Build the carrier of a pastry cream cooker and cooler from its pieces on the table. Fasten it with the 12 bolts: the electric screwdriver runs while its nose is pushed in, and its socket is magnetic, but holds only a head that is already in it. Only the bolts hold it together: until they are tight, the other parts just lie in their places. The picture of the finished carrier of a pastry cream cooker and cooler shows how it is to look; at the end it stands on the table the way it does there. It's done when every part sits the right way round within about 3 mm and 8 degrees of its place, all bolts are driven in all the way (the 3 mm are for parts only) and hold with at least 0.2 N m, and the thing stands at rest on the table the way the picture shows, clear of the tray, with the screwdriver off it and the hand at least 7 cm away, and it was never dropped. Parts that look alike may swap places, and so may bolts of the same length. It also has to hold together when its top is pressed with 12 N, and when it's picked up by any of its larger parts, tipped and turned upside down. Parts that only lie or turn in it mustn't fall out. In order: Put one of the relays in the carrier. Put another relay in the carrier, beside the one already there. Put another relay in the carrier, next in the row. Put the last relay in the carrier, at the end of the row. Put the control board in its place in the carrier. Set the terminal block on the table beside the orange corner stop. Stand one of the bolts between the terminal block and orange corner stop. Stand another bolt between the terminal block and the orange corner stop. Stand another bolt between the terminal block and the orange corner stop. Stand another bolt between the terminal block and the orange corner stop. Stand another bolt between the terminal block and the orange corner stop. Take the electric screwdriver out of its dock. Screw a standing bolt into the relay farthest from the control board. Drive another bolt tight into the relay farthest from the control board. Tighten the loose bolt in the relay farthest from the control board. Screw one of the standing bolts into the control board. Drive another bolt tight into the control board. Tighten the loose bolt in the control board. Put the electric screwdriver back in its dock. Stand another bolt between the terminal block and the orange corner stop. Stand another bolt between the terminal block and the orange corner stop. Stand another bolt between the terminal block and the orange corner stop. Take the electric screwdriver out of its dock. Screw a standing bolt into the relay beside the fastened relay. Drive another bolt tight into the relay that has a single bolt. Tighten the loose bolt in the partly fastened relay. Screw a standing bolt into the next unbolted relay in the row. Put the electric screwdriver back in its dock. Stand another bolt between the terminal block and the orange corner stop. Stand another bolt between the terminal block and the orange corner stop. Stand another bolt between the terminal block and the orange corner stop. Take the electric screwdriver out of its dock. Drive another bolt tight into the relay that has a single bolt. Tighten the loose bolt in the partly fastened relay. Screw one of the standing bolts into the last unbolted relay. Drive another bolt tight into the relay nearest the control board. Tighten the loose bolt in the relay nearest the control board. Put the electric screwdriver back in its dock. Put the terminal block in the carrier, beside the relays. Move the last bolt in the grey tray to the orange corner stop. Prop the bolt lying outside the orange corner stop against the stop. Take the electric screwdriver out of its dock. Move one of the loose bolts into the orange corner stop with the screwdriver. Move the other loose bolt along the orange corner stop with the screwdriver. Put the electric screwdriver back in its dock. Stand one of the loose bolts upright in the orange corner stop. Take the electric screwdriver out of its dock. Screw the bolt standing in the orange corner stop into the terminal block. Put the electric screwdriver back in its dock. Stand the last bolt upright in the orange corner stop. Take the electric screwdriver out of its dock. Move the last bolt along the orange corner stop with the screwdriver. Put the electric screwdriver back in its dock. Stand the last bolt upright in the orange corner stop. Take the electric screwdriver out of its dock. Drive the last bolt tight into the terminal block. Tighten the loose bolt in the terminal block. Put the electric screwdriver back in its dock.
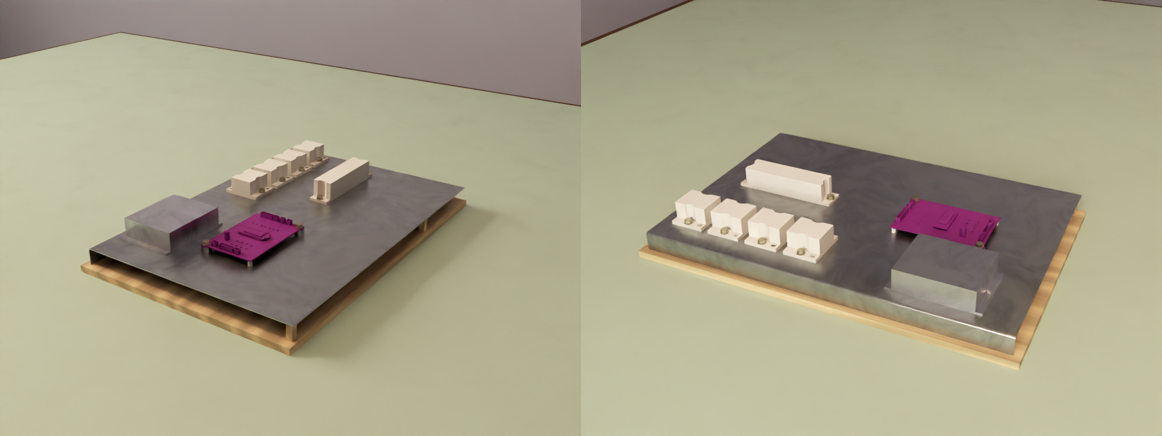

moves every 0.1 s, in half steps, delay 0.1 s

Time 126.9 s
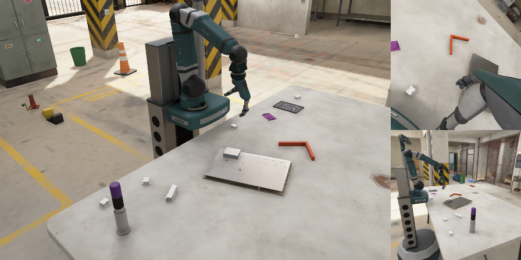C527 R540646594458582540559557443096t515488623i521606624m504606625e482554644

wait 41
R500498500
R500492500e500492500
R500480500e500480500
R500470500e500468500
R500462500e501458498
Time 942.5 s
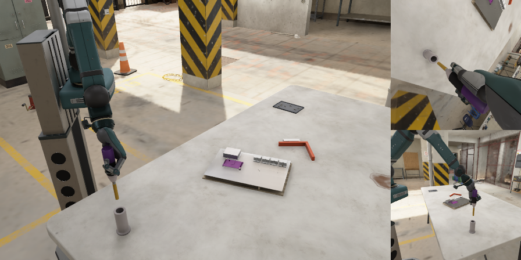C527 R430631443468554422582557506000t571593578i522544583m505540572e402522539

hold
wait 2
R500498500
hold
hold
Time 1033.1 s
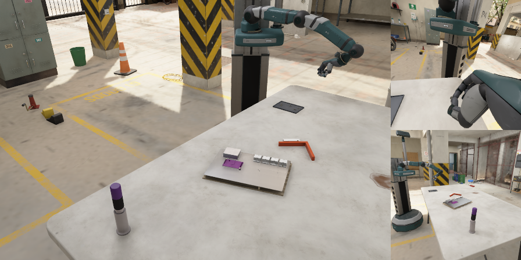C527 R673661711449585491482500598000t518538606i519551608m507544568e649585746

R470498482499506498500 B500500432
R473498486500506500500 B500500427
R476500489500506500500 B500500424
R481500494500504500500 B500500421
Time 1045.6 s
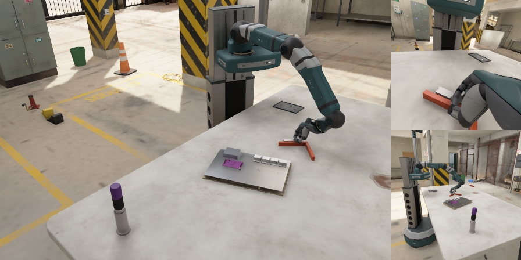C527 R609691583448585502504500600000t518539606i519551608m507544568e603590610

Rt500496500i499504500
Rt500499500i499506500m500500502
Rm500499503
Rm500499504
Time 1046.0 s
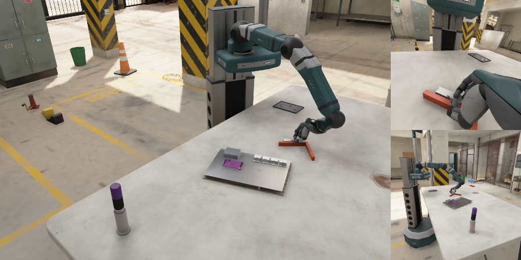C527 R609691583448585502504500600000t518536606i519556608m507543570e603590610

hold
Rm500500502
Rm500501502
Rt499500500
Rt499499500i500501500
Rt499494501i499505500
hold
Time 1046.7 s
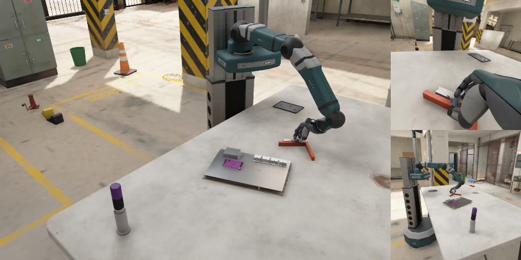C527 R609691583448585502504500600000t518536606i518558608m507543574e603590610

Rt500496500
hold
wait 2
R502492496
R504482492
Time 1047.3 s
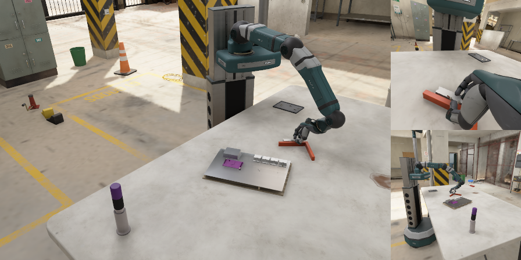C527 R610690583448585502504500600006t517532606i518562608m507544574e603589610

R506476482
R507476472500502500500
R507484476
hold
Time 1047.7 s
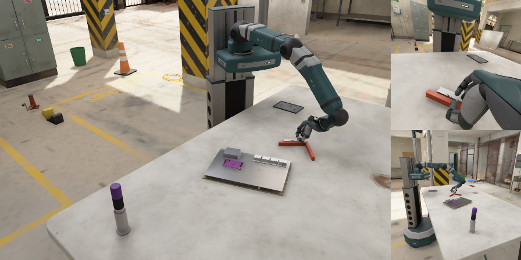C527 R611686578448585503505500600006t517532606i518562608m507544574e602591610

hold
R500500500
hold
hold
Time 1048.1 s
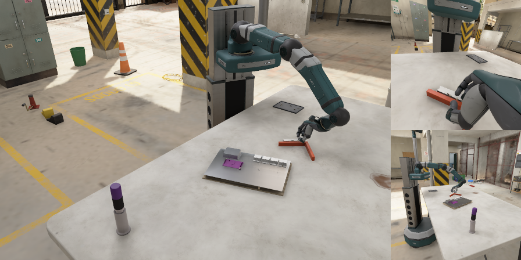C527 R611686578448585503505500600006t517532606i518562608m507544574e602591610

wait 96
R498500502
R490504508502494492500t500503499i500497499
R478508517502486480500t501505498i501495498m500500497
R470508521499482476500t501507497i501494497
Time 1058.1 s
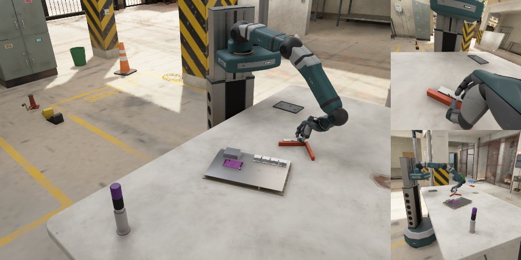C527 R609687580454589501500499600003t518534606i518560607m507544573e601585609

R470510521499484476500t500499501i500501501m499500501
R480512514500488484500
R490514506
R498510502500498498500m500500501
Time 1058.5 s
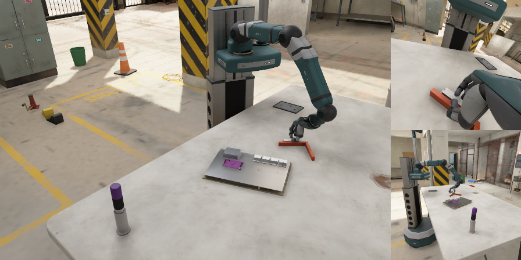C527 R605689583465594497492500600003t518534606i518560608m506543574e600577609

R500504500
hold
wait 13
R500502500
R500506498
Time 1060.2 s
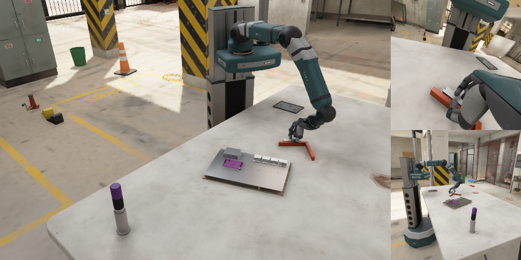C527 R605690583466594497491500600004t518533607i518561608m506543574e599577609

hold
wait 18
R498500500
hold
hold
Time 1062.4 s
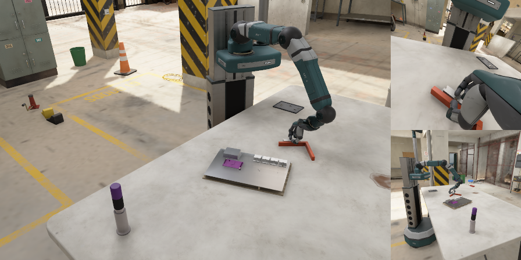C527 R605691583466594497491500600004t518533607i518561608m506543574e599578609

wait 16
R500502500
R498502502
hold
hold
hold
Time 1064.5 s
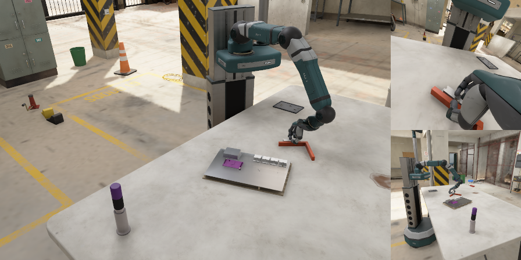C527 R605691583466594497491500600004t518533607i518561608m506543574e599578609

hold
hold
hold
hold
hold
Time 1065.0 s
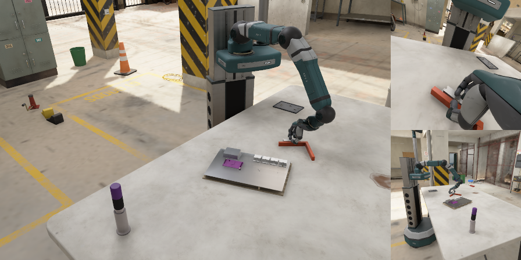C527 R605691583466594497491500600004t518533607i518561608m506543574e599578608

hold
hold
hold
hold
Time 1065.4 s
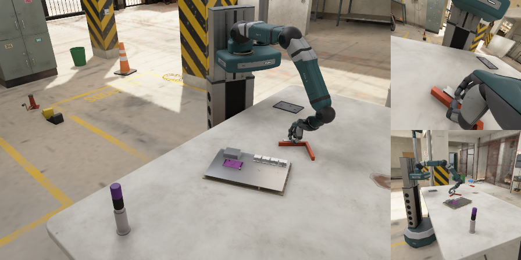C527 R605691583466594497491500600004t518533607i518561608m506543574e599578608

hold
hold
hold
hold
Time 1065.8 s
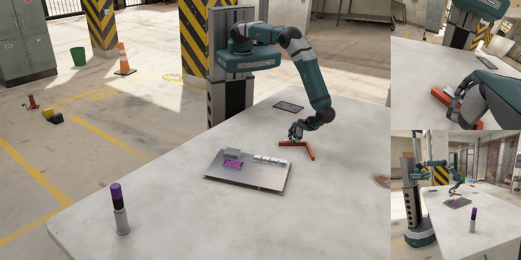C527 R605691583466594497491500600004t518533607i518561608m506543574e599578608

hold
Rt500500499
R500502498
hold
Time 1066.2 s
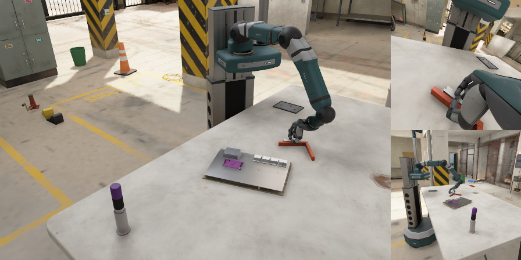C527 R605691583466594497491500600004t518533606i518561608m506543574e599578608

Rt500500501
R500500500500500500500t500500501
hold
hold
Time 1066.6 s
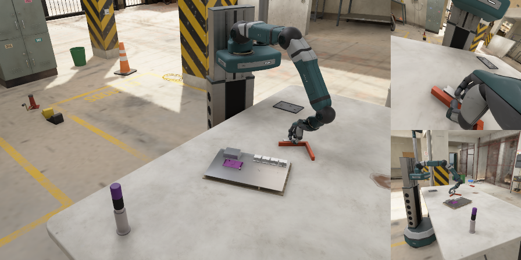C527 R605692583466594497491500600004t518533606i518561608m506543574e599578608

hold
hold
hold
Rt500499501
